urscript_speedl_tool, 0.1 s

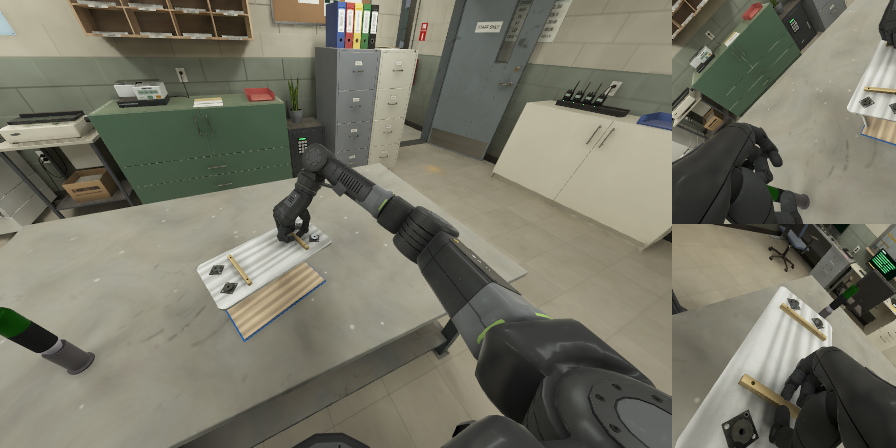R -104 428 453, 0 100 0, -76 0 -64, 0, tips 18 34 106, 19 55 108, 7 44 69, -10 41 61, -21 40 55. L -422 225 146, 0 100 0, 22 0 -98, 17, tips 17 -25 107, 17 -69 108, 6 -43 74, -10 -41 66, -21 -39 59. Base. Head -24 36. Camera 1377, 1 63 77, 100 -2 0

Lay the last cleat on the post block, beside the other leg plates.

speedl(in_tool([0.002, 0.002, -0.006, 0.00, 0.01, -0.09]), a=5) # right
rq_move(255) # right
set_thumb([0.000, 0.000, 0.000]) # right
set_index([0.000, 0.000, 0.000]) # right
set_middle([0.000, 0.000, 0.000]) # right
set_ring([0.000, 0.000, 0.000]) # right
set_little([0.000, 0.000, 0.000]) # right
speedl(in_tool([0.000, 0.000, 0.000, 0.00, 0.00, 0.00]), a=5) # left
rq_move(211) # left
set_thumb([0.000, 0.000, 0.000]) # left
set_index([0.000, 0.000, 0.000]) # left
set_middle([0.000, 0.000, 0.000]) # left
set_ring([0.000, 0.000, 0.000]) # left
set_little([0.000, 0.000, 0.000]) # left
set_base([0.000, 0.000, 0.00])
set_head([0.00, 0.00])
